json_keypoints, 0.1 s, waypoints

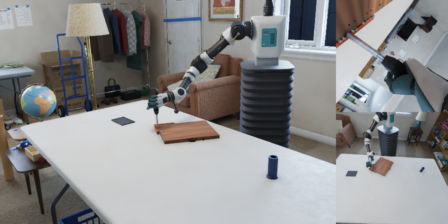R 341 -732 159, 3 -100 -8, 100 3 -5, 0, tips 35 64 102, 20 38 68, 5 37 67, -9 34 62, -23 33 58. Base. Camera 2206 -254 692, -94 -17 -29, -17 98 -4
{"arm": {"points": [337.9, -612.3, 168.1, 331.3, -732.2, 159.0, 351.3, -731.5, 158.0], "thumb": [34.9, 63.8, 102.3], "index": [20.0, 37.6, 67.7], "middle": [5.4, 37.0, 67.3], "ring": [-9.5, 34.0, 62.4], "little": [-22.6, 33.3, 57.6]}, "base": [0.0, 0.0, 0.000]}

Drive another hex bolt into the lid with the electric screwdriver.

{"arm": {"points": [338.2, -613.4, 170.1, 331.6, -733.2, 160.3, 351.5, -732.5, 159.0], "thumb": [34.5, 64.8, 102.3], "index": [21.0, 47.4, 58.2], "middle": [6.3, 46.1, 57.3], "ring": [-10.2, 42.1, 50.7], "little": [-22.8, 41.7, 50.5]}, "base": [0.0, 0.1, 0.000]}
